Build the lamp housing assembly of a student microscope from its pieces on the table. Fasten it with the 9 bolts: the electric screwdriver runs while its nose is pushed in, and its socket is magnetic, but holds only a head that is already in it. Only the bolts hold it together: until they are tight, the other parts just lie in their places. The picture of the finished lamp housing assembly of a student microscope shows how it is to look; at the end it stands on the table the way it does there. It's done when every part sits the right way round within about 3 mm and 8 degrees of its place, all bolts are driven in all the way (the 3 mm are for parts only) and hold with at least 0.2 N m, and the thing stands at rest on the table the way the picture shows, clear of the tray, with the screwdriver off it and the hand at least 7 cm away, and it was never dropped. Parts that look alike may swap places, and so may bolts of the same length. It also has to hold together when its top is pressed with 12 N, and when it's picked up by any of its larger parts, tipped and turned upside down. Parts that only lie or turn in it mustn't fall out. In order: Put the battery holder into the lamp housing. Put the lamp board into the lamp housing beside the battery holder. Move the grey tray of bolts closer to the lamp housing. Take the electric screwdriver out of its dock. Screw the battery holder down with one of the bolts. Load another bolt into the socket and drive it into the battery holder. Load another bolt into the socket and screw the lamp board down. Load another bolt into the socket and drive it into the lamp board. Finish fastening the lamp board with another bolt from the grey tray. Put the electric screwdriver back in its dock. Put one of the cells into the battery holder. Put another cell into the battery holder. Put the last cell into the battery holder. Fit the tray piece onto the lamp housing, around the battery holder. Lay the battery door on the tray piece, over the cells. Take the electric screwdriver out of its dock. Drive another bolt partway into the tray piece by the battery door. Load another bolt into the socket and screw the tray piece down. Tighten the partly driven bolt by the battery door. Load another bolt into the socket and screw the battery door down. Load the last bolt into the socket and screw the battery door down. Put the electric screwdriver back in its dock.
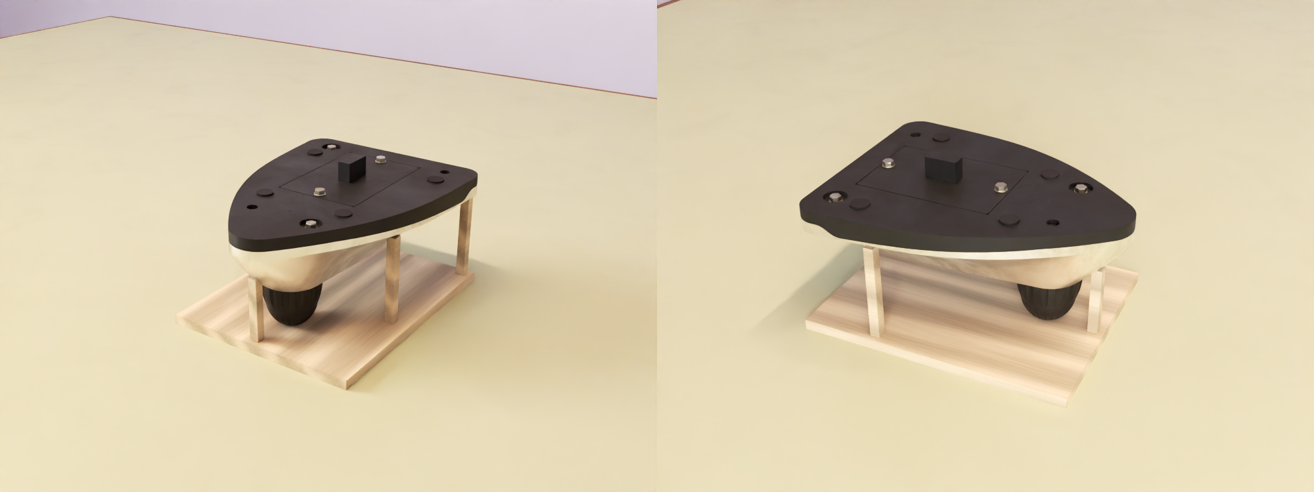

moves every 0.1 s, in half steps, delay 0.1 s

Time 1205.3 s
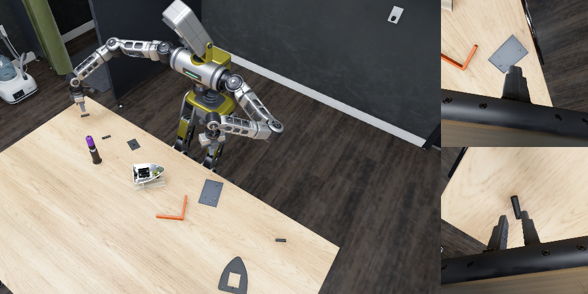C550 R311852608500600499538500407023e365770648 L500804494499600500594500534000e568773505

R498508492
R498506494
hold
hold
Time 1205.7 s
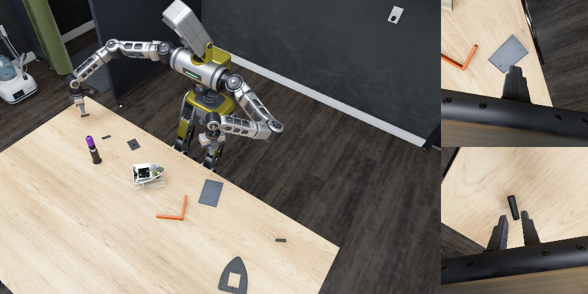C550 R310853607500600499538499408023e364771646 L500804494499600500594500534000e568773505

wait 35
R500502500
R500508500
R502516500
R504526502
R502532502
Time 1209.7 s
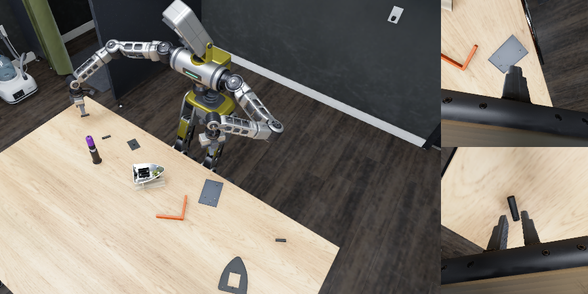C550 R311855607500600499538499407023e364771646 L500804494499600500594500534000e568773505

R500530500
R500524500
R500516500
R500508500
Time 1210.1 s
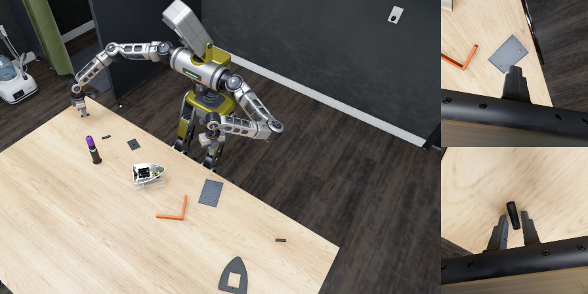C550 R311862607500600499538499408023e364774644 L500804494499600500594500534000e568773505

hold
hold
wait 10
R500502500
R500504502
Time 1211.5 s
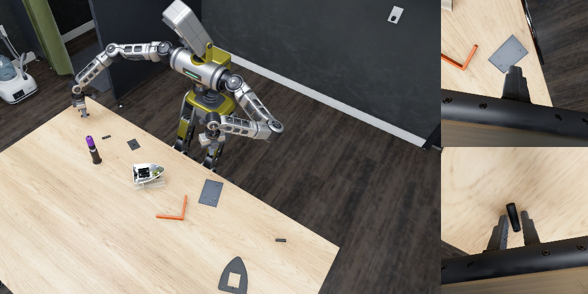C550 R311863607500600499538499407023e364775643 L500804494499600500594500534000e568773505

R500506500
hold
hold
R498500500500500500497
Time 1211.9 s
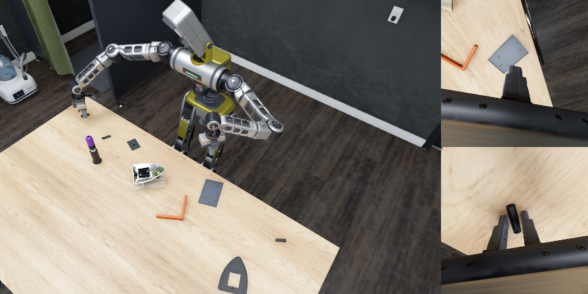C550 R311864607500600499538499408023e365775643 L500804494499600500594500534000e568773505

hold
R500500500500500500497
hold
R500500500500500500497
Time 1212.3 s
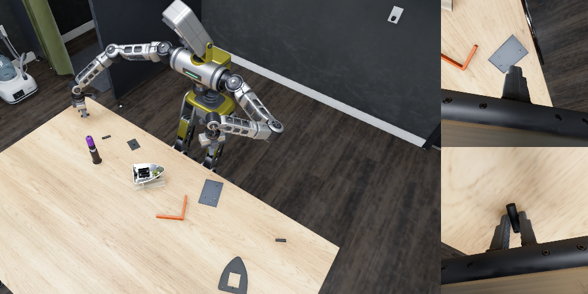C550 R311864607500600499538499408017e364776643 L500804494499600500594500534000e568773505

hold
R500500500500500500497
hold
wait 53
L500500500500500500514
